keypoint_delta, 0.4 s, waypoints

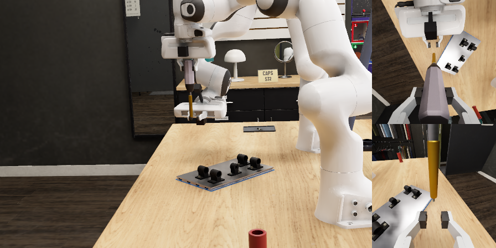R 12 424 2015, -35 20 -92, -93 0 36, 22. L -1 232 1980, 1 100 1, 91 0 -42, 33. Camera 600, -1 22 98, 100 5 0

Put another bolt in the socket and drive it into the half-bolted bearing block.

R547479633454550533481550535 L614536436494501515505501485
